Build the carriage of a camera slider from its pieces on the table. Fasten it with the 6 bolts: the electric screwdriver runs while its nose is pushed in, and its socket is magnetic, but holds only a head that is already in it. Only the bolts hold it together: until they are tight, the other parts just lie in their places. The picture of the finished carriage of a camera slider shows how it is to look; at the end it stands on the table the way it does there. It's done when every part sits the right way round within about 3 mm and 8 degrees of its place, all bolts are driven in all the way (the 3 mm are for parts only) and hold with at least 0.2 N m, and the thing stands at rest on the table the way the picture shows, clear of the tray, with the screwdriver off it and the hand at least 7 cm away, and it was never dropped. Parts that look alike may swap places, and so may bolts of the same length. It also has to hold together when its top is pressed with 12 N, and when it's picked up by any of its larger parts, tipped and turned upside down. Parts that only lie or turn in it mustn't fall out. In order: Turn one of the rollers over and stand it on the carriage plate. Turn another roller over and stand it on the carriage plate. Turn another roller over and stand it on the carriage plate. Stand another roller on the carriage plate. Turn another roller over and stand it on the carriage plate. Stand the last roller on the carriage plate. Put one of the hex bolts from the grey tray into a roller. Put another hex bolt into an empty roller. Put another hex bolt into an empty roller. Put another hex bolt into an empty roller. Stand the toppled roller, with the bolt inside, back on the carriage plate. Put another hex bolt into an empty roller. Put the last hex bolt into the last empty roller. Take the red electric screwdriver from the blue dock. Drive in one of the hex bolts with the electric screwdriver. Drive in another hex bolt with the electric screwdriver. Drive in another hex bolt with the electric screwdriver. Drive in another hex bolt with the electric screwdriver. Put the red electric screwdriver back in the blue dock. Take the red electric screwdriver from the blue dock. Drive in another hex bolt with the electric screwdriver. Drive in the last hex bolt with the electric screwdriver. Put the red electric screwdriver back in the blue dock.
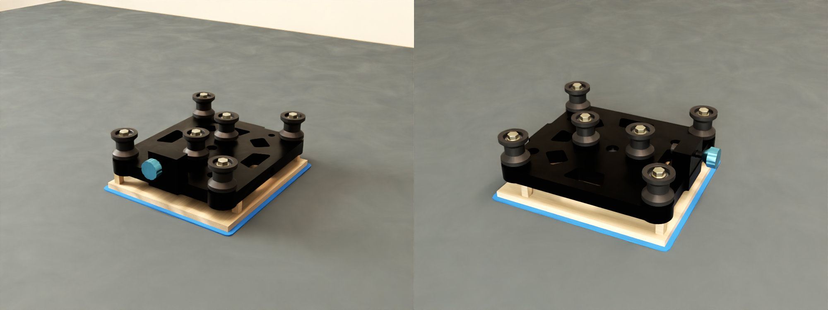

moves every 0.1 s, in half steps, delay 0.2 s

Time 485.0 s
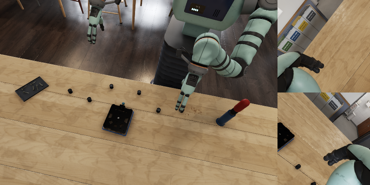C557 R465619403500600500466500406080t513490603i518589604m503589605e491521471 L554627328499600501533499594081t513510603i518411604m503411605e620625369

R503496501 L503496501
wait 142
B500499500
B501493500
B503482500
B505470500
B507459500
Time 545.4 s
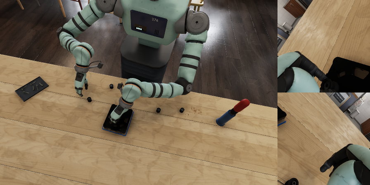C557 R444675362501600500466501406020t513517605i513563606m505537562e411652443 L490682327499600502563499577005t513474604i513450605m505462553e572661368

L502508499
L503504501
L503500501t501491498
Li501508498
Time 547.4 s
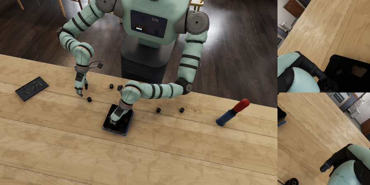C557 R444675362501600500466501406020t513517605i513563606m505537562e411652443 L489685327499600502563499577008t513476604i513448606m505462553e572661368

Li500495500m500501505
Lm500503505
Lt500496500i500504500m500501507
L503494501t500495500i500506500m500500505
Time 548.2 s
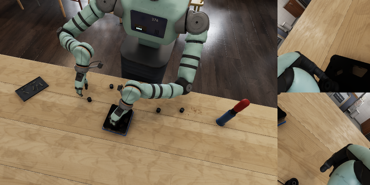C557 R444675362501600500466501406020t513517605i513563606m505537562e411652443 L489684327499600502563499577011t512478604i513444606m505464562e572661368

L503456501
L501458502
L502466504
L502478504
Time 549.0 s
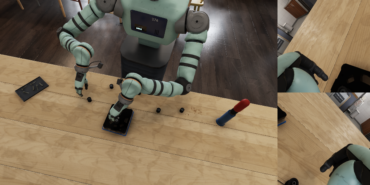C557 R444675362501600500466501406020t513517605i513563606m505537562e411652443 L489673327499600502563499577016t512481604i513440606m505464562e570658366

hold
hold
hold
hold
hold
hold
hold
L503496501
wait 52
R503500501
R504504500
R509514501
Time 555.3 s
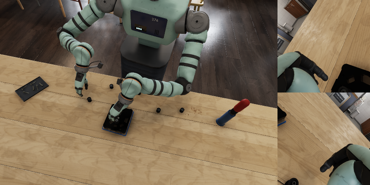C557 R444675362500600500466501406020t513517605i513563606m505537562e411652443 L489672327499600502563499577016t512481604i513440606m505464562e570658366

R513528499
R513538499
R513546499
R510544498
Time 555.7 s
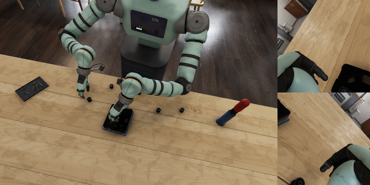C557 R446679362501600501466501406020t513517605i513563606m505537562e412654443 L489672327499600502563499577016t512481604i513440606m505464562e570658366

R506538499
R505530502
R503522501
R501514502
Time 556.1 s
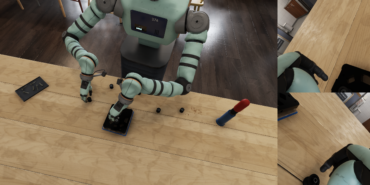C557 R447689361500600501466501406020t513517605i513563606m505537562e415659445 L489672327499600502563499577016t512481604i513440606m505464562e569658366

R501508502
hold
hold
Rt500501500i500499500
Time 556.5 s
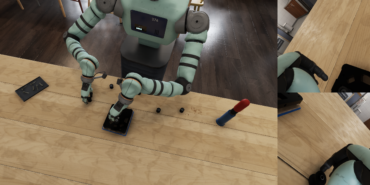C557 R448693361500600501466501406020t513517605i513563606m505537562e416660446 L489672327499600502563499577016t512481604i513440606m505464562e570658366

Rt500505500i500494500
hold
Rt500505500i500494500
Rt499504500i500494500
Rt499504500i500494500
Rt499504500i500494500
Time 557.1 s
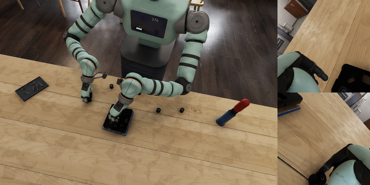C557 R448693361500600501466501406013t513521605i513557606m505537562e416660446 L489672327499600502563499577016t512481604i513440606m505464562e570658366

Rt500505500i501494500
Rt500503500i500498500
Rt501504499i501494498
Rt501508497i501490496m500500497
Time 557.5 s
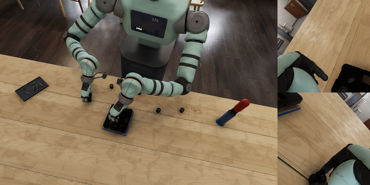C557 R448693361500600500466501406006t512525605i513551606m505537562e416660446 L489672327499600502563499577016t512481604i513440606m505464562e570658366

hold
Rt501510497
Rm500500497
Rt501509498
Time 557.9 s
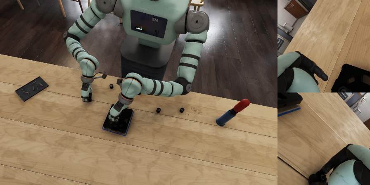C557 R448693361500600501466501406005t513526604i513549605m505537560e416660446 L489672327499600502563499577016t512481604i513440606m505464562e570658366

Rm500500497
hold
Rm500500498
Rm500500498
Rm500500498
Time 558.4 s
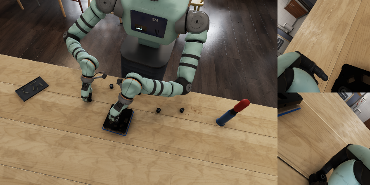C557 R448693361500600501466501406004t513526604i513550605m506537557e416660446 L489672327499600502563499577016t512481604i513440606m505464562e570658366

Ri502491498m500500498
Rm500501498
hold
hold
hold
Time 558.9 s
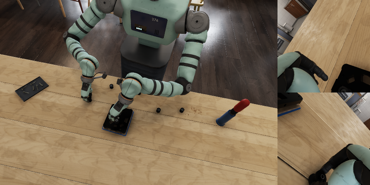C557 R448693361500600501466501406005t513526604i514550606m506537553e416660446 L489672327499600502563499577016t512481604i513440606m505464562e570658366

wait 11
Rt502509498
hold
hold
hold
hold
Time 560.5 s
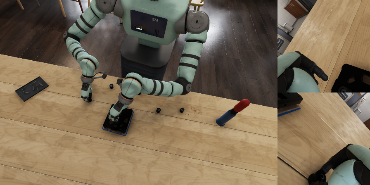C557 R448693361500600500466501406005t513526604i514550606m506538553e416660446 L489672327499600502563499577016t512481604i513440606m505464562e570658366

hold
R501492502 L503496503501500502500
R503486501 L505492502501500506500t500503500i500497499
R504478500501500497500 L510486502504498514500
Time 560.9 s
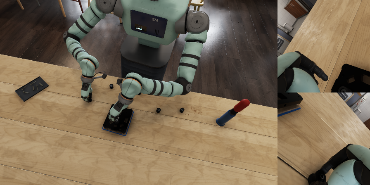C557 R448693361500600500466501406005t514526605i514550606m506538553e416660446 L489672327499600502563499577016t512481604i513440606m505464562e570658366

R506470499501498493500 L512482503505498522500i500498500
R509464496501498487500 L515480504508498529500
R514464492502498480500 L518476506508498534500
R518468490505498472500 L518476506508498534500
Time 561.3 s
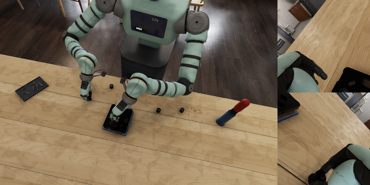C557 R448688361504600501467502406005t514526605i514550606m506538553e415659445 L491670327487599504562505578020t512484604i513437605m505464562e573660367

R519472488506498467500 L518476506509498535500
R520474487505498465500t501508498 L518474506507500536500
R520474487505500465500 L518474506506502534500
R522474486507500465500 L518476506506502534500
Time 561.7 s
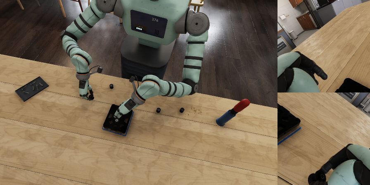C557 R453682358526596505470513406005t514526605i514550606m506538553e414657443 L493665329461592510558516580020t512484604i513437605m505464562e581665370

R522474486507502465500 L518476506507502536500
R520474487507504465500 L516476506507504536500
R521476489507504465500 L516478506504504535500
R521478489507504466500 L516476506504506535500
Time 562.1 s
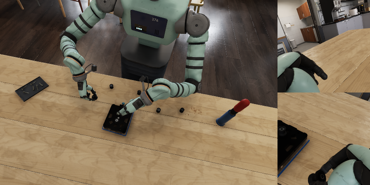C557 R457678356548587508474524406005t514526605i514550606m506538553e414656440 L496660329441580514554526580021t512484604i513437605m505464562e588670376

R521478489507504466500 L515476504504508535500
R523476488507506466500e516512487 L515478504503508533500
R523476488508508468500 L514478507503508533500
R523478488508508468500 L514476507502508536500e501516523
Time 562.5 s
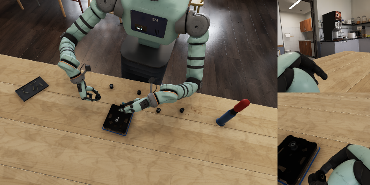C557 R463672353572569511479537409005t514526605i514550606m506538553e416656438 L499654330422559521549538578021t512484604i513437605m505464562e593673382

R523478488508510468500 L513476505502510534500
R523478488508510468500 L513478505501510532500
R523478488511510469500 L513478505502510530500
R524476490511512469500 L511480506500510526500
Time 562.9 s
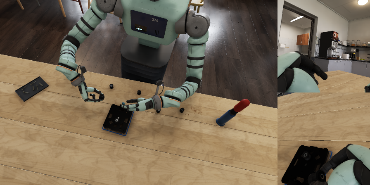C557 R468668350585551510483546413005t514526605i514550606m506538553e419658435 L501650331412540526544547576021t512484604i513437605m505464562e595676386

R525476492511514469500 L509484505500508522500
R525478492512514471500 L504490505501506513500
R524478490512514471500 L503494503501502506500
R524478490511514474500
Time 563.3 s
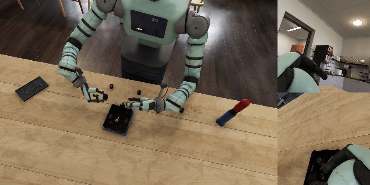C557 R474662347596527505488558419005t514526605i514549606m506538553e421660434 L503645332408520533539555574021t512484604i513437605m505464562e593678390

R526478489511516474500 L501496502
R527476491512516473500e524518496
R525476492513518475500
R527476491513518475500
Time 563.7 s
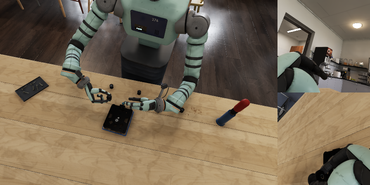C557 R479658344600509496491566425005t514526605i514549606m506538553e424663433 L504645332408519533538556574021t512484604i513437605m505464562e592679390

R527476491513518475500
R525476492512520477500
R525478492513518479500
R524480494510516483500
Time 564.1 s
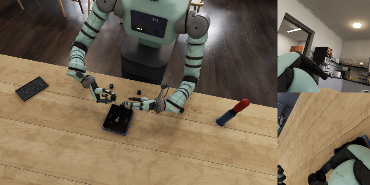C557 R485652341598489481496575435005t514526605i514549606m506538553e429666433 L504645332408519533538556574021t512484604i513437605m505464562e592679390

R518484497508512488500
R510490498505508491500
R504492500
R501494502502502499500
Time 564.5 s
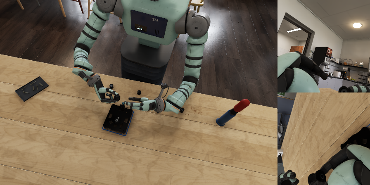C557 R490649339593480470498581441005t514526605i514549606m506538553e431668433 L504645332408519533538556574021t512484604i513437605m505464562e592679390

hold
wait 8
L499496503
L495498504499500498500
L490498507498500496500
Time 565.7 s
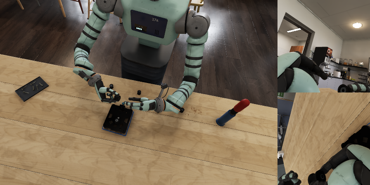C557 R490648339592479468498581442005t514526605i514549606m506538553e432668432 L504645332408519533538556574021t512484604i513437605m505464562e592679390

L484498509498500494500
L479498511498498494500
L473500514498498494500
L472502512
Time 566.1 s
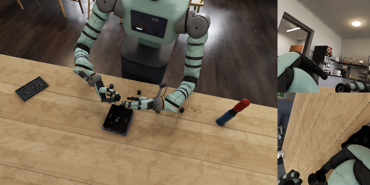C557 R490648339592479468498581442005t514526605i514549606m506538553e432668432 L501645333408521533539556573021t512484604i513437605m505464562e591678389

L476502510497500499500
L480502509
L483500507499500498500
L490498507
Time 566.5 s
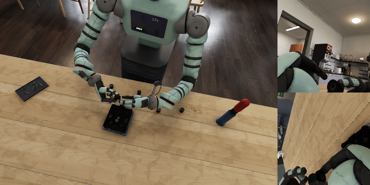C557 R490648339592479468498581442005t514526605i514549606m506538553e432668432 L495646335408524532540556573021t512484604i513437605m505464562e589678389

hold
L499498503
L501498502t501498500i500502500
Lt501495500i500505500
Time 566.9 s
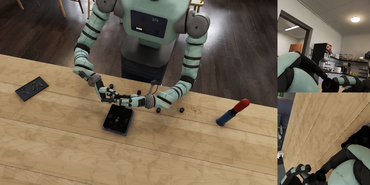C557 R490648339592479468498581442005t514526605i514549606m506538553e432668432 L493647336409525532541555573021t512484604i513437605m505464562e587678389

Li500505500
Lt500496500i500505500
Lt500496500i500505500
Li500505500
